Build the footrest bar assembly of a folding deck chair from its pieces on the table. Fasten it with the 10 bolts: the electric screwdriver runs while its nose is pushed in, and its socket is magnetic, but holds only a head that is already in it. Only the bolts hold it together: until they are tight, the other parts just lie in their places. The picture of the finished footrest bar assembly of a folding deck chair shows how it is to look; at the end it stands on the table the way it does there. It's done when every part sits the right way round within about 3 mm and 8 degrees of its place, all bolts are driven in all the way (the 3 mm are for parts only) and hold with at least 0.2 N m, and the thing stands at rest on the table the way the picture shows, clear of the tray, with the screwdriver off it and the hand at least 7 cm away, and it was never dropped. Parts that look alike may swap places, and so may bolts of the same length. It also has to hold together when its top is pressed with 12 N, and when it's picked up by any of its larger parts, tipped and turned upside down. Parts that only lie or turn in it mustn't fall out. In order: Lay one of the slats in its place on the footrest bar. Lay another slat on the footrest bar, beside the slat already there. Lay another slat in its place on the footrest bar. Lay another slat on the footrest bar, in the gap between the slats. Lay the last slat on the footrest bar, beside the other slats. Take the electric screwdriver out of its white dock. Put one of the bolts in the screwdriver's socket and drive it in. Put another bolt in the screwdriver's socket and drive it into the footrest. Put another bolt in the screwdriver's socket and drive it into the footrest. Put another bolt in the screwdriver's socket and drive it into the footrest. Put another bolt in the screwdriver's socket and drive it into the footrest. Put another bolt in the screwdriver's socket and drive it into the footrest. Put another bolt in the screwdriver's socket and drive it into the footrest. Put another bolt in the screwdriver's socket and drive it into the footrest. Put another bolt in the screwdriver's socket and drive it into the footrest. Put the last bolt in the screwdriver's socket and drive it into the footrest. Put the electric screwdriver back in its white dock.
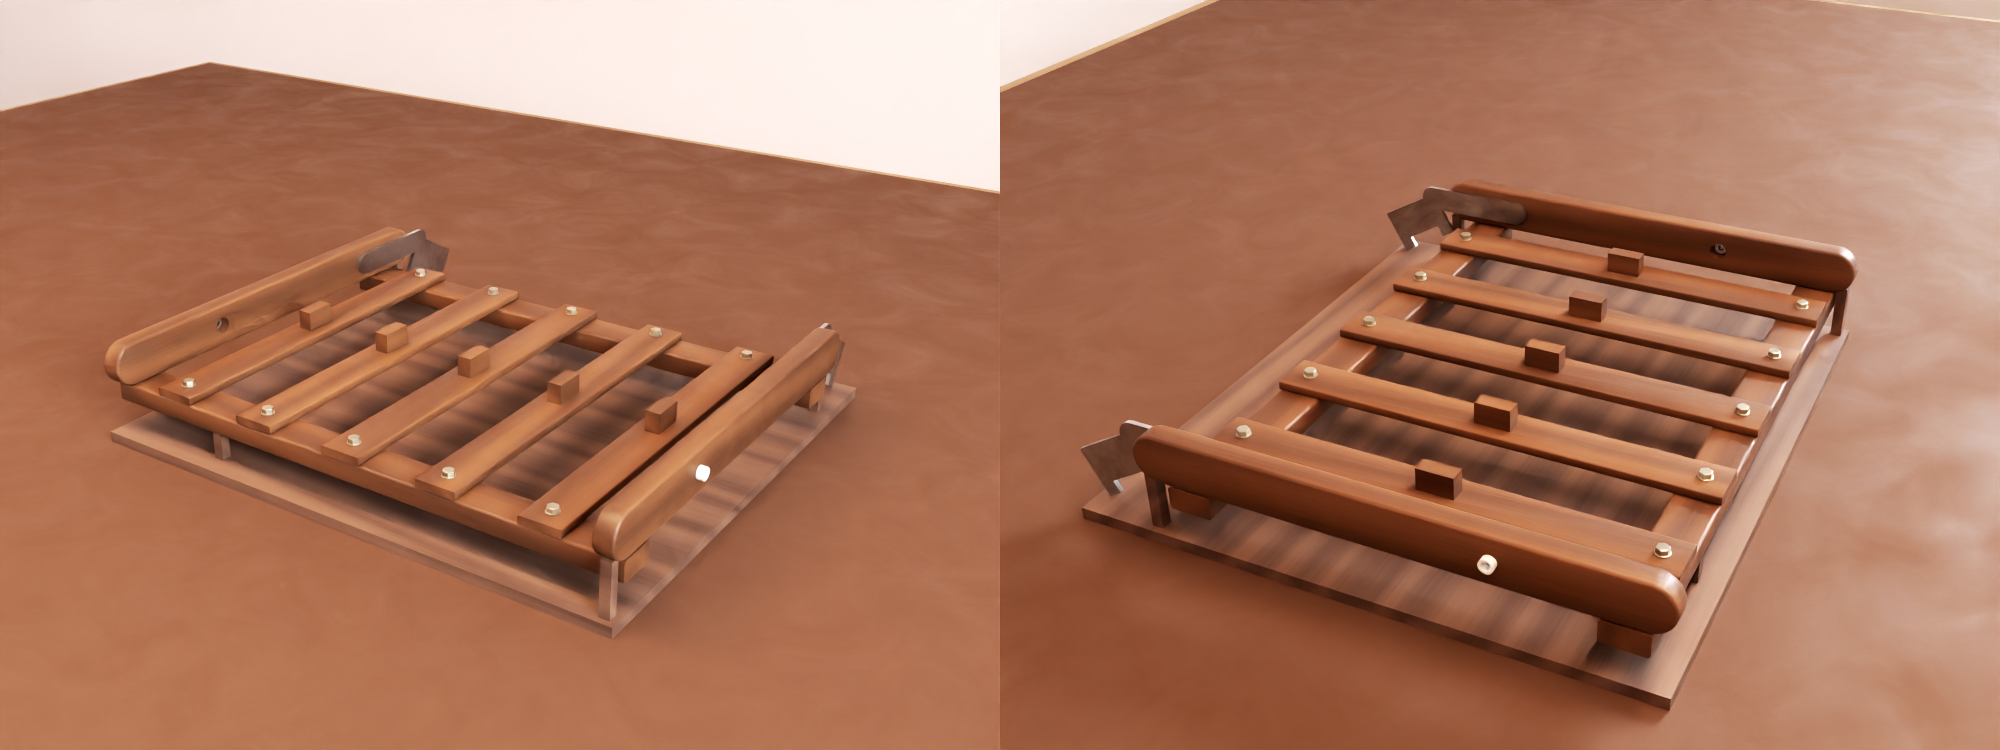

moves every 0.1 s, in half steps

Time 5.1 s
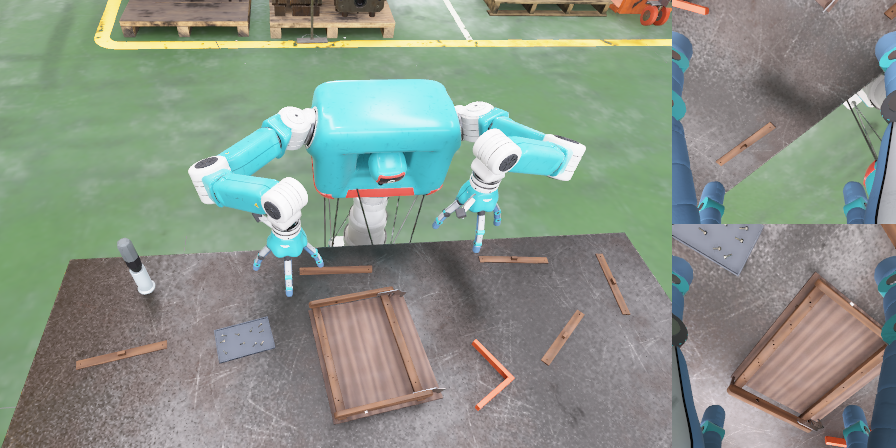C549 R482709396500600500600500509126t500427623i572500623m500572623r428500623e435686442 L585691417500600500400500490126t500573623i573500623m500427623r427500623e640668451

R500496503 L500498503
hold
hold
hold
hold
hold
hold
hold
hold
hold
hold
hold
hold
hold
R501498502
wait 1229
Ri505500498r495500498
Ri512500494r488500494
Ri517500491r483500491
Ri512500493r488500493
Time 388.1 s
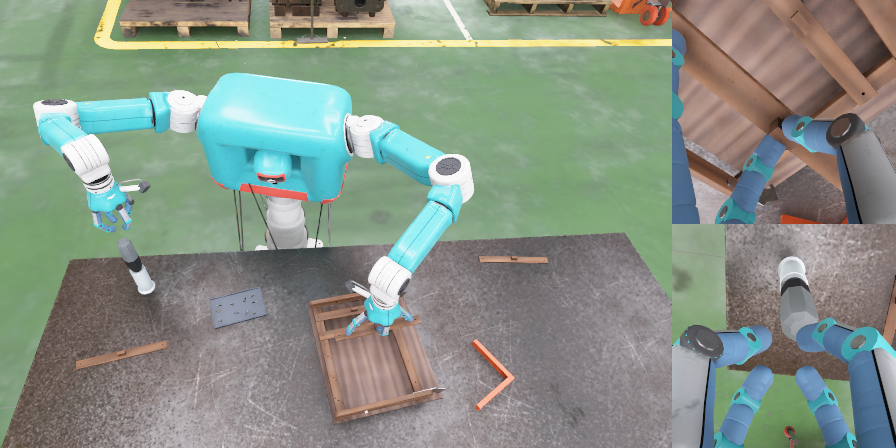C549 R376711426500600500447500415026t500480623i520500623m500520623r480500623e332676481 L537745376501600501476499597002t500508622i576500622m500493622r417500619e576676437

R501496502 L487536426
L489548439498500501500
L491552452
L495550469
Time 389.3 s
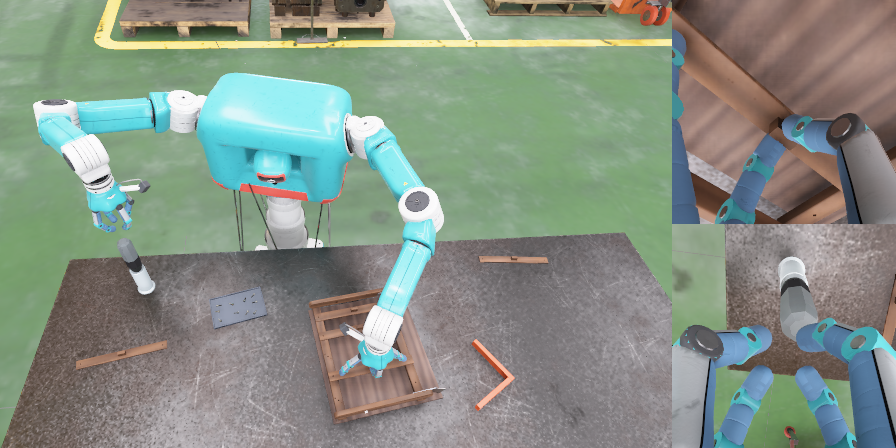C549 R376711426500600500447500415026t500480623i520500623m500520623r480500623e332676481 L534765361500600501476499597002t500508622i576500622m500493622r417500619e560692426

hold
hold
hold
hold
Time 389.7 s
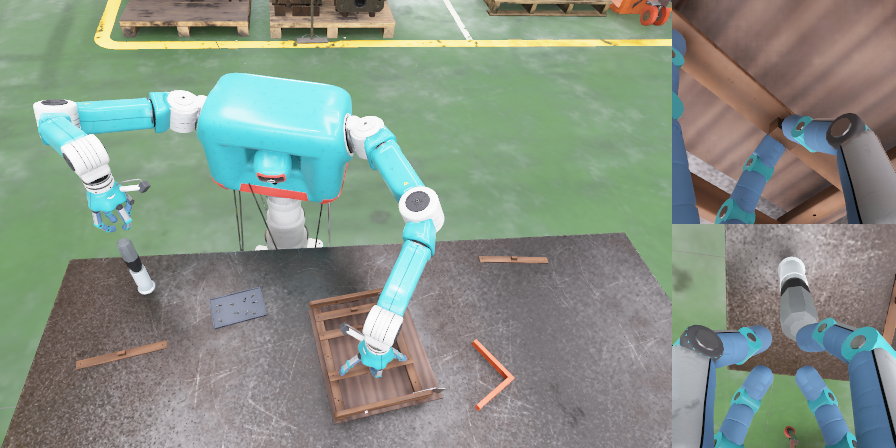C549 R376711426500600500447500415026t500480623i520500623m500520623r480500623e332676481 L534765362500600501476499597002t500508622i576500622m500493622r417500619e560692426

hold
hold
hold
hold
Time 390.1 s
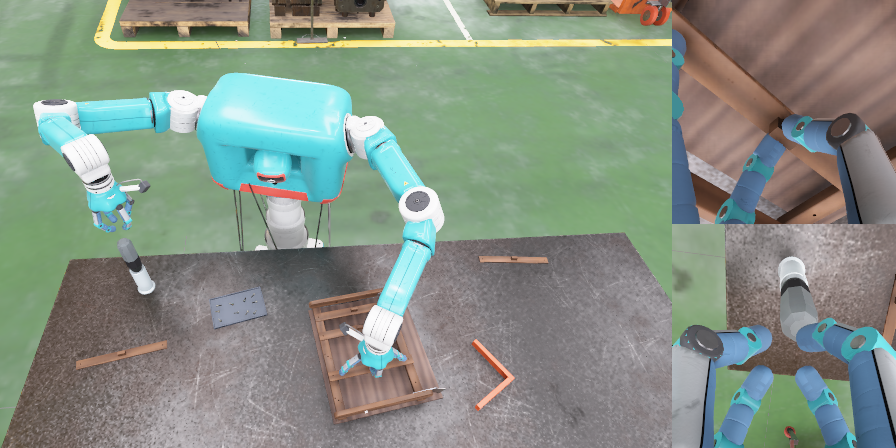C549 R376711426500600500447500415026t500480623i520500623m500520623r480500623e332676481 L534765362500600501476499597002t500508622i576500622m500493622r417500619e560692426

hold
hold
Lm500517489
hold
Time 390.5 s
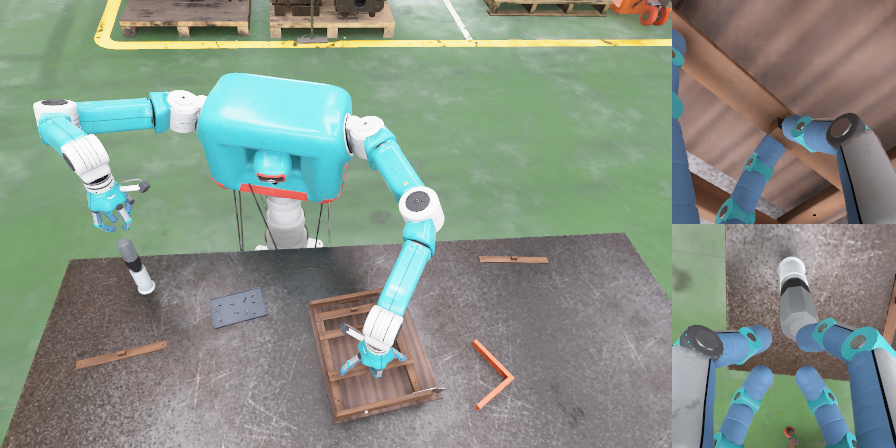C549 R376711426500600500447500415026t500480623i520500623m500520623r480500623e332676481 L534765362500600501476499597002t500508622i576500622m500493622r417500619e560692426

hold
hold
hold
hold
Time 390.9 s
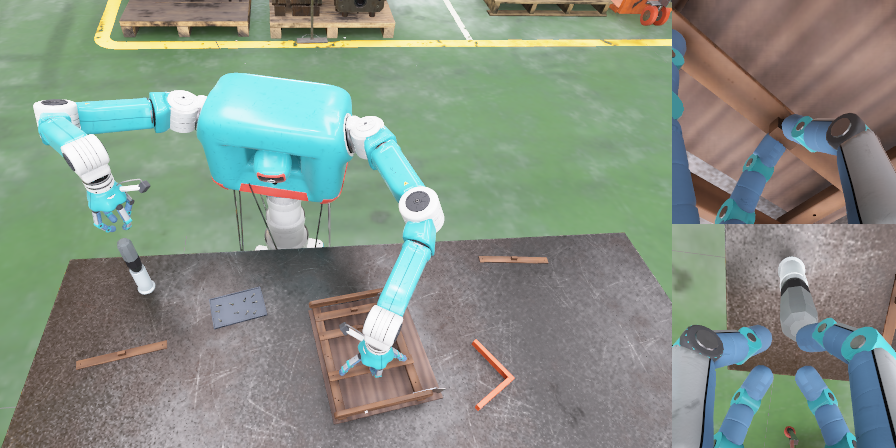C549 R376711426500600500447500415026t500480623i520500623m500520623r480500623e332676481 L534765362500600501476499597002t500508622i576500622m500493622r417500619e560692426

hold
hold
hold
hold
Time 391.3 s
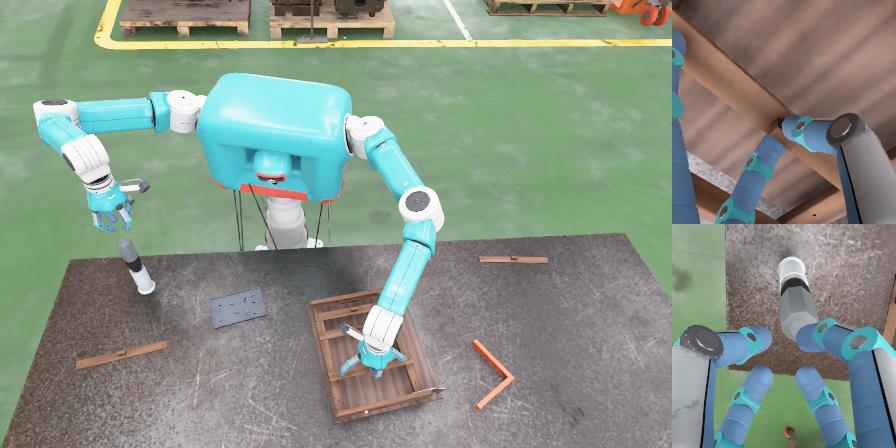C549 R376711426500600500447500415026t500480623i520500623m500520623r480500623e332676481 L534765362500600501476499597002t500508622i576500622m500493622r417500619e560692426

hold
hold
hold
hold
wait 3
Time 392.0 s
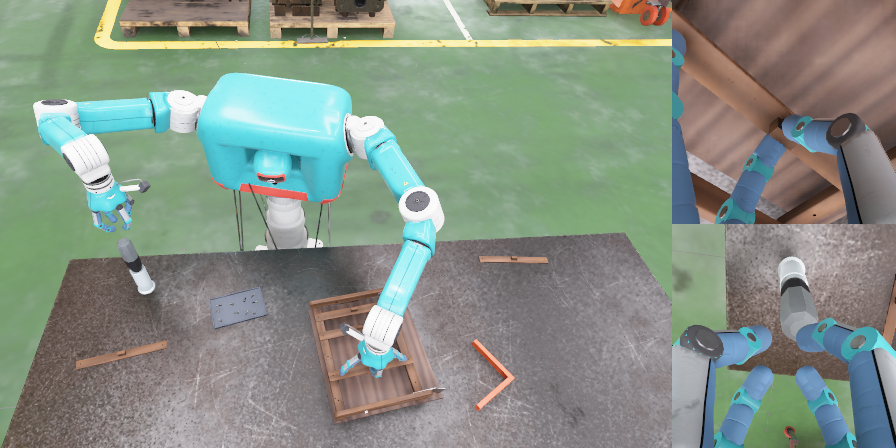C549 R376711426500600500447500415026t500480623i520500623m500520623r480500623e332676481 L534765362500600501476499597002t500508622i576500622m500493622r417500619e560692426

hold
hold
hold
hold
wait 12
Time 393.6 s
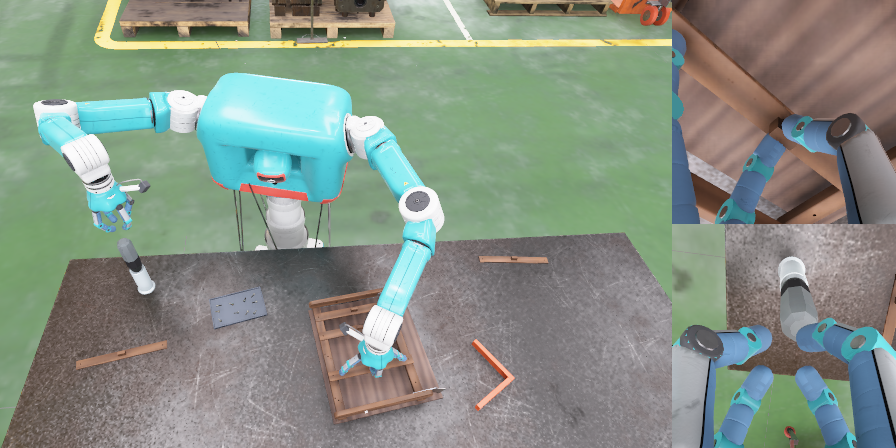C549 R376711426500600500447500415026t500480623i520500623m500520623r480500623e332676481 L534765362500600501476499597002t500508622i576500622m500493622r417500619e560692426

hold
hold
hold
hold
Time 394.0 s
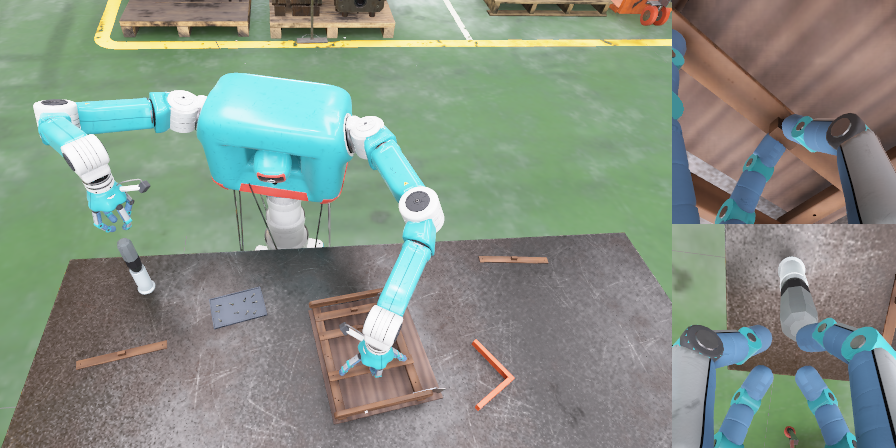C549 R376711426500600500447500415026t500480623i520500623m500520623r480500623e332676481 L534765362500600501476499597002t500508622i576500622m500493622r417500619e560692426

hold
hold
hold
hold
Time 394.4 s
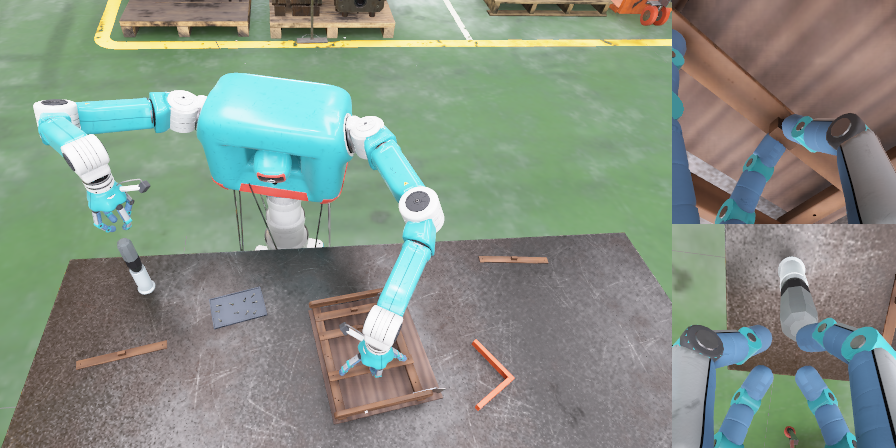C549 R376711426500600500447500415026t500480623i520500623m500520623r480500623e332676481 L534765362500600501476499597002t500508622i576500622m500493622r417500619e560692426

hold
hold
hold
hold
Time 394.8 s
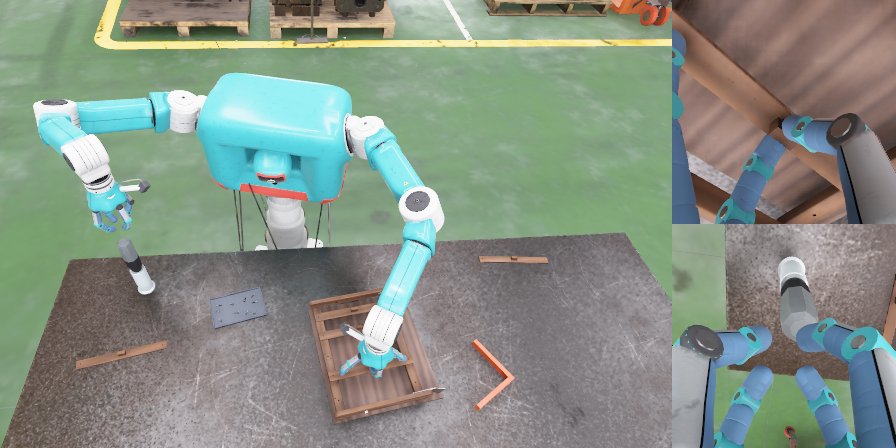C549 R376711426500600500447500415026t500480623i520500623m500520623r480500623e332676481 L534765362500600501476499597002t500508622i576500622m500493622r417500619e560692426

hold
hold
hold
hold
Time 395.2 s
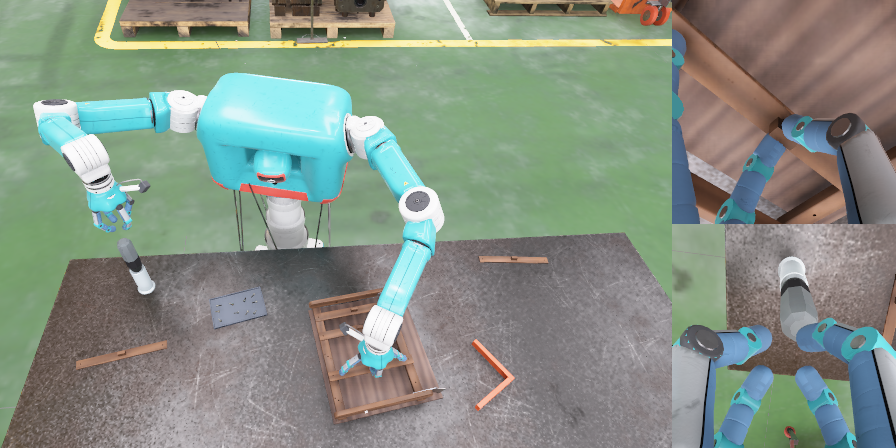C549 R376711426500600500447500415026t500480623i520500623m500520623r480500623e332676481 L534765362500600501476499597002t500508622i576500622m500493622r417500619e560692426

hold
hold
hold
L501498502e497494500
